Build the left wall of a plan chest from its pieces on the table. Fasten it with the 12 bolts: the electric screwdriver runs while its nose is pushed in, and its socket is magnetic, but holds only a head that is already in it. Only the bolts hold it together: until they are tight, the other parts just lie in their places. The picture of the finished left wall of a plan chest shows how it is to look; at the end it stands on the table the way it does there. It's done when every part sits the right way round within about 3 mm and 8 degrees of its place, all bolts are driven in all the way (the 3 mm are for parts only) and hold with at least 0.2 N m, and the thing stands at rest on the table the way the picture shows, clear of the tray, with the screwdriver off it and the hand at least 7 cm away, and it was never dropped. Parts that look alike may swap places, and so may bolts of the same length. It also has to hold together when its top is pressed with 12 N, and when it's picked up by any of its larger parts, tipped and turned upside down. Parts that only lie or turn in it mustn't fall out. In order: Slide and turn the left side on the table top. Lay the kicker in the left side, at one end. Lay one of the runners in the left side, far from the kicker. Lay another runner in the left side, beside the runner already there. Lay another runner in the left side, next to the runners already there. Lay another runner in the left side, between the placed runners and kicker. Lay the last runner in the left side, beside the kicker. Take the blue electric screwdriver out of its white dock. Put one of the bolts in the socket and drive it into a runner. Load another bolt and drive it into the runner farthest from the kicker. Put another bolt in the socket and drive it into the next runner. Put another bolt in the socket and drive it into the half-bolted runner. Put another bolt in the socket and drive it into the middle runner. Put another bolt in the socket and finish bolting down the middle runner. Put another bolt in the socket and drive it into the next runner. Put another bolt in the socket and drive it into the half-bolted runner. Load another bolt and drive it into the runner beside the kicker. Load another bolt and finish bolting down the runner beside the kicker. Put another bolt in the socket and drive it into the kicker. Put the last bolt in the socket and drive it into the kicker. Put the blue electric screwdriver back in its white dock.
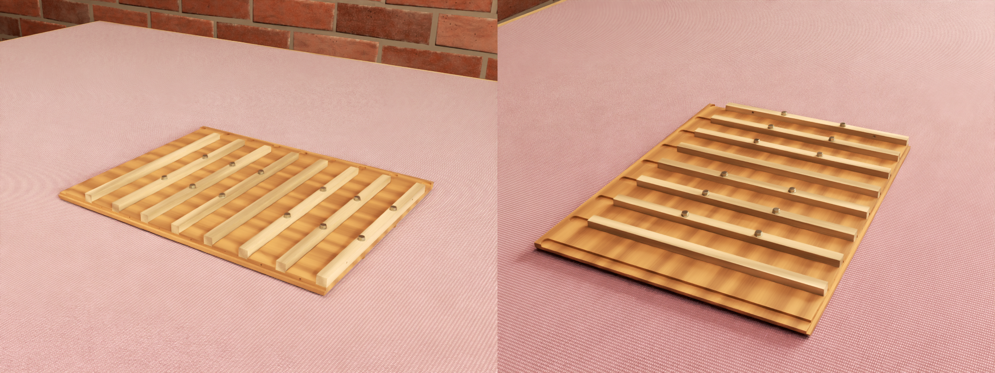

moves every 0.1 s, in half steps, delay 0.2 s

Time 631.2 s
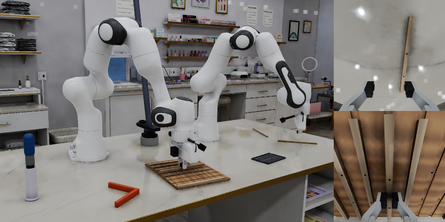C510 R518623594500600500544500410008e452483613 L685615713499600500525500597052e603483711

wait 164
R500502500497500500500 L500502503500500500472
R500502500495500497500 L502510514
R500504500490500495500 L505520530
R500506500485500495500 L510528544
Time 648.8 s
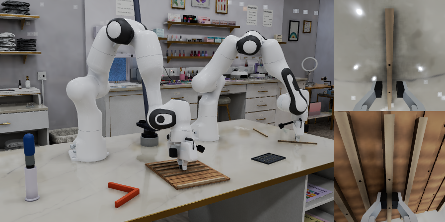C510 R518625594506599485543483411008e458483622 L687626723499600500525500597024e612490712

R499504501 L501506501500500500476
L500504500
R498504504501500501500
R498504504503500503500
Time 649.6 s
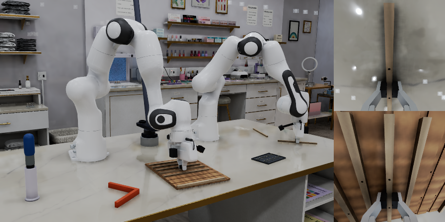C510 R518626594505599486543485411008e457483621 L688629723499600500525500597008e613492711

R500502500514500506500
R500502500512500505500
R500502500508500503500
R500504500
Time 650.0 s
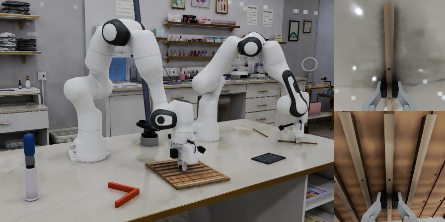C510 R518626594500600495544496410008e455484615 L688629723499600500525500597008e613492711

hold
hold
hold
hold
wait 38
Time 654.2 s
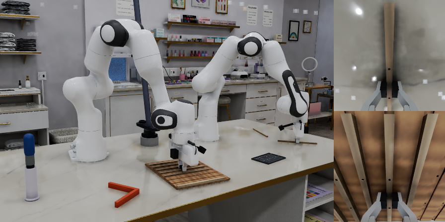C510 R518626594499600499544500410008e454484613 L688628723499600500525500597008e613492711

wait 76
L500494500
R500502500 L499486499
L495470494
R500500500500500500515 L487460488499502501500
R500500500499500501514 L471456470497506503500
L450462453497508505500
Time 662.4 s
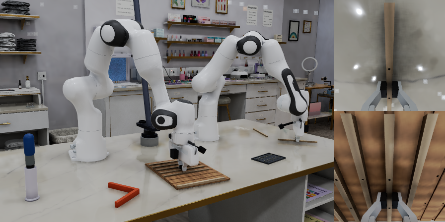C510 R518626594499600499544500410008e454484613 L687626722499600500525500597008e611489712

R500500500500500500500 L433470437495512507500
L423478429495512510500e448466501
R500496500 L421482426494514511500
R501490501 L421486426492514512500
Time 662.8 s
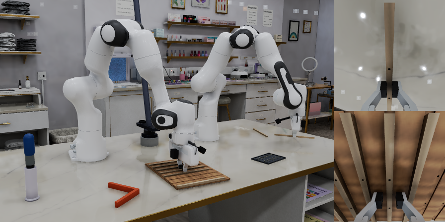C510 R518626594498600499544500410022e454484613 L678617714497600497531503595008e602481714

R500476500 L419486425489514515500
R499462499 L419484425489514515500
R503442497 L422482425488512513500
R503430497 L423484429488512513500
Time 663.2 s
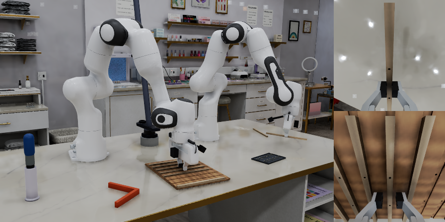C510 R517624595498600499544500410022e452483614 L661614698488599493539511591008e592476715

R509414498501498499500 L425484428486512515500
R511404498504498496500 L428484428486512515500
R518398500506498492500 L426484429486512515500
R525400501509496486500 L422486430484512515500
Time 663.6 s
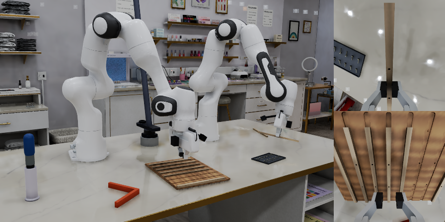C510 R518612594499600499544500410022e443475619 L646611685479597487545521587008e586472718

R535410501516494475500 L423484432484512515500
R544424498522494467500 L425482431484512515500
R551448497526494458500 L426480432482510516500
R554466497530492452500 L424480433482510516500
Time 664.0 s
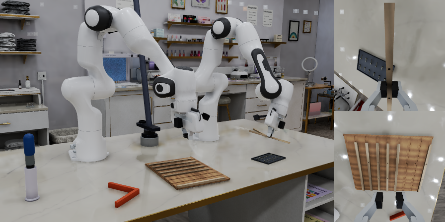C510 R524590595510599507547501412022e433469629 L629608669467592479550536579008e581471719

R551470497533494449500 L423480435482510516500
R550460499531494448500 L424480433482510516500
R541458501525496456500 L426480432481510517500
R530464500519498470500 L426480429479510519500
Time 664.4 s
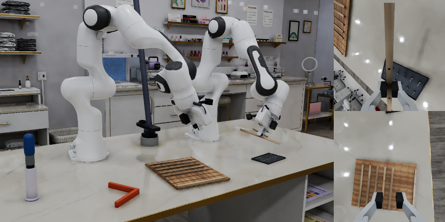C510 R534580594541587527552502415022e432469629 L612604655455585471551551570008e578470719

R514480501511500485500 L426480429478510517500
R504494499503500495500 L428480428478508517500
R500500500 L426480429478508517500
L425482431478508517500
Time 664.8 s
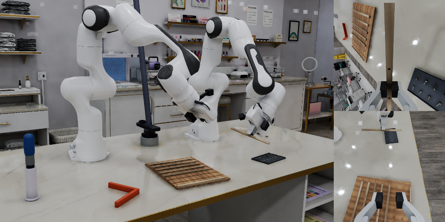C510 R541573595559571539555501416022e432469627 L597600641443574464548566558008e576470716

R500500500 L425480431476506516500
L425480431476506516500
L423482432475506517500
L423484432476506519500
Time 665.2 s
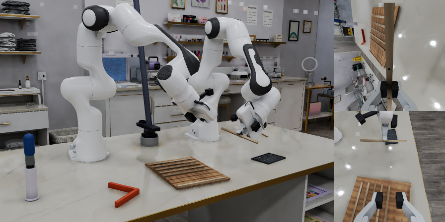C510 R541573594559571539555500416022e432469627 L581596626433560457543579544008e575472711

L426484432476504519500
L434484435476504516500
L450488451481502512500e493516468
L468492467488500508500
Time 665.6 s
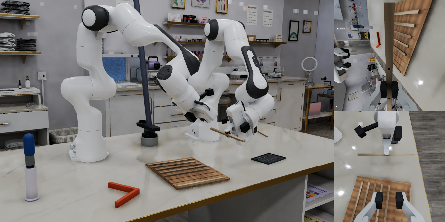C510 R541573594559571539555500416022e432469627 L565592612424544452534590528008e575475704

L485496484494500505500
hold
L501500499
hold
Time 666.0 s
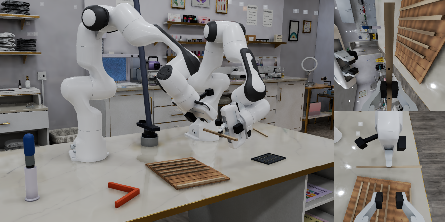C510 R541573594559571539555501416022e432469627 L557590605421534449529594519008e574478700

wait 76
R499500499 L499502499501498499500
R488502492500502506500 L495504494510496496500
R476504482499506514500 L488510489520494493500
R457506466497512521500 L478518482536488486500
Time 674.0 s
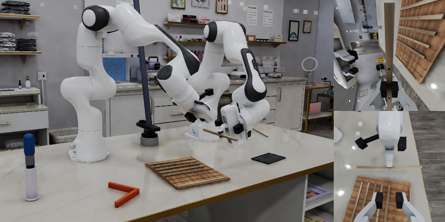C510 R541573594559571539555501416022e432469627 L557590605421534449529594519008e574478699

R442510453496516528500 L470526476549482483500
R431512444495520534500 L465530470555476478500
R430512442494520535500 L468534470554474476500
R427512442491522535500 L468532473549472477500
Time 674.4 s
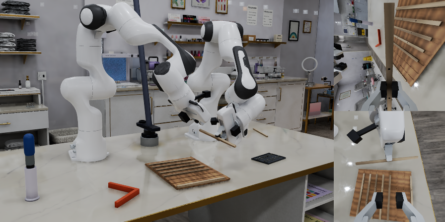C510 R534574589553577535549506413022e430468629 L554593602427549452532586539008e569477699

R425512443491522532500 L470530476544470480500
R428510444493522531500 L470524476538470479500
R428508444493524531500 L473524476534470481500
R428508444491524529500 L476522476531470480500
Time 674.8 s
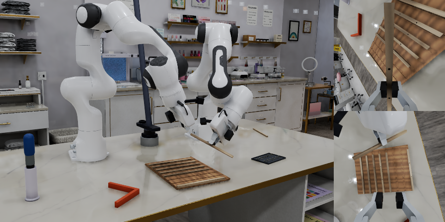C510 R518577576535591523531512406022e427467631 L547600596446577466531556577008e562480694

R425510443489524526500 L476524479529470482500
R427512442490524525500 L474524477527468482500
R428510444490524522500 L470526476525466480500
R427510442492524521500 L468526473527464479500
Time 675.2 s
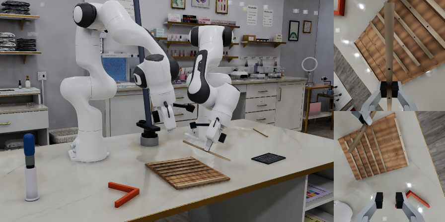C510 R502579564519597513511511401022e424467631 L541605591464590477518531593008e554484689

R427508442492524518500 L466524471525458477500
R430508442492524515500 L464524468524452476500
R436508447494522511500 L459526467523450477500
R451508460495516507500 L462534470517452480500
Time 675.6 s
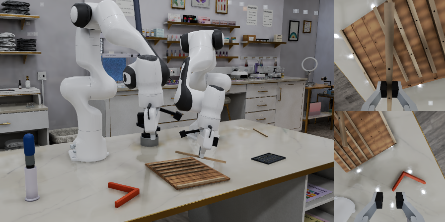C510 R489581554507600506494506400022e423467629 L536609587479597487498513599008e542491685

R470506476497510505500 L469542474512460484500
R488502489 L478544485506474492500
L489540491502488496500
L499528496
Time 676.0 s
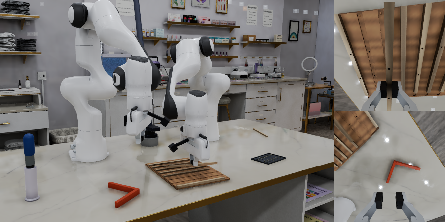C510 R477582544501600502480502402022e421467626 L528615580497600498464501593008e529503680

L499518499500500500500
hold
hold
R500500500
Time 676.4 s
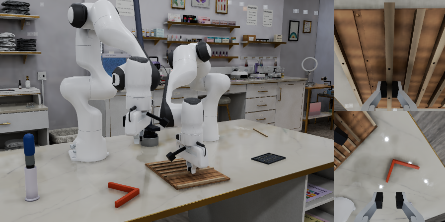C510 R476583543500600501479501402022e421467626 L526623578501600500456501590008e528508678

hold
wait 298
L501502499496500498500
L501504499492500497500
L501508499485500495500e474504513
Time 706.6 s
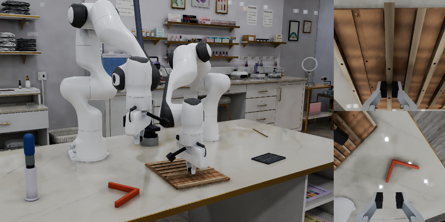C510 R476583543500600501479501402022e421467626 L526623578501600500456501590008e528508678

L500510497482500492500e459510518
L500512500484500491500
L501510499489498494500e474512510
L501508499
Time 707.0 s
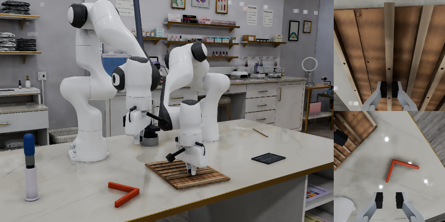C510 R476583543500600501479501402022e421467626 L526625578505599489457512589008e523509680

L499506499499500499500e484510503
L501504499
hold
L500504500
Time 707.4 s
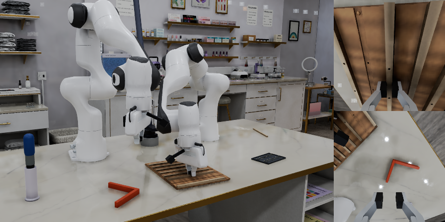C510 R476583543500600501479501402022e421467626 L526626578506599486456516589008e519511681

L500506503
hold
L498506504
L498506504507500502500
L498506504512500505500
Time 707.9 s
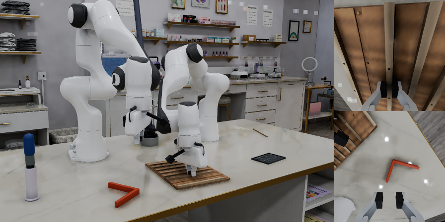C510 R476582543500600501479501402022e421467626 L526626578507599485456516588008e519511681

L500504500515500508500
L501504501515500508500
L501504501512500508500
L501504501510500505500
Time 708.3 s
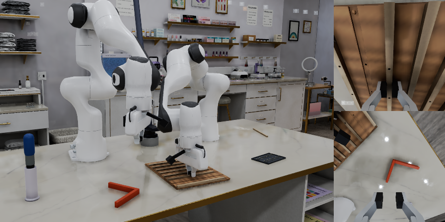C510 R476582543500600501479501402022e421467626 L526627578504600492456509589008e521512680

L501504501505500503500
hold
hold
hold
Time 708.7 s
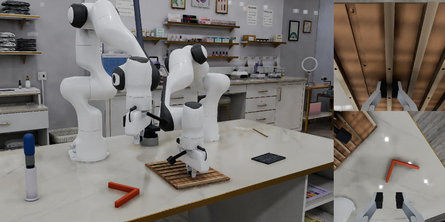C510 R476582543500600501479501402022e421467626 L526627578500600500456500590008e523512678

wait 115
L500502500
L500500500500500500514
hold
hold
L500500500
hold
hold
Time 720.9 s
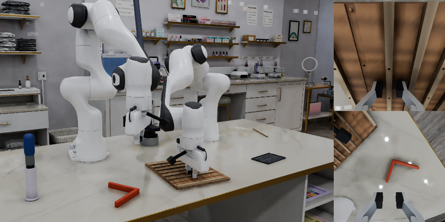C510 R476583543500600501479501402022e421467626 L526627578500600500456500590022e523512678

L500498500
L500492500
L500482500
L499464499
L506452500500502500530
L528448504500508500500
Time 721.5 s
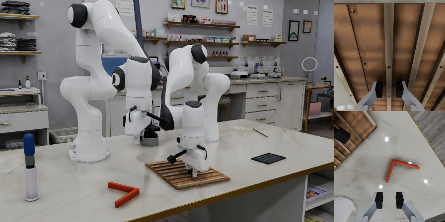C510 R476583543500600501479501402022e421467626 L526625578500600500456500590022e523511678

L555456510501514499500
L581468516501520499500
L595478522500526500500e535466506
L605484524500528500500
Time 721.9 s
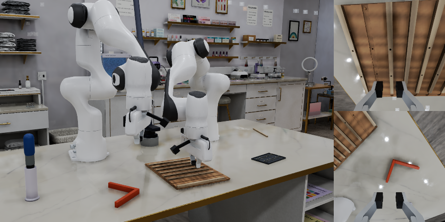C510 R476583543500600501479501402022e421467626 L532615579500600499461501592022e526504681

L602486527501528501500
L605486530503528500500
L604488536501528499500
L601490538500528500500
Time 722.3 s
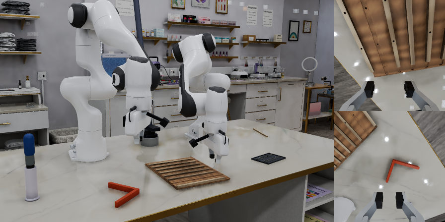C510 R476583543500600501479501402022e421467626 L552611584500600499480501598052e535497682

L600490542500528500500
L598490549501528499500
L596492556501528499500e536476516
L596496559501528499500
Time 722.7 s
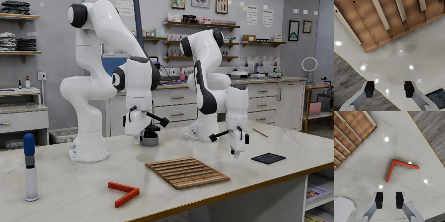C510 R476583543500600501479501402022e421467626 L574609592499600499502501600052e545491684

L594496560500530500500
L594494566500530500500
L591492569500528500500
L587492570501528499500
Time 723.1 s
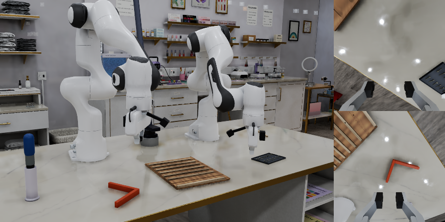C510 R476583543500600501479501402022e421467626 L594608604500600500524500597052e553486688

L582494571501528499500
L578496575501528499500
L575496581501526501500
L569494583500526500500
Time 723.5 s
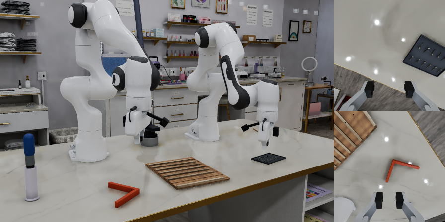C510 R476583543500600501479501402022e421467626 L612606619500600500545500589052e562481693

L568494584500526500500
L562496584501526499500e524486530
L563498588501526499500
L559500590500526500500
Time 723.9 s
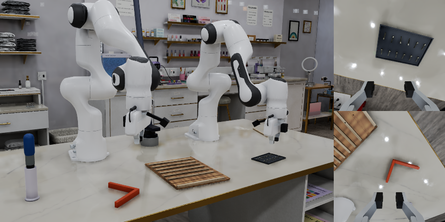C510 R476583543500600501479501402022e421467626 L626605633500600500560500580052e570477700

L560500594501524501500
L551500594503524500500
L547500598501522499500
L543502602500522500500
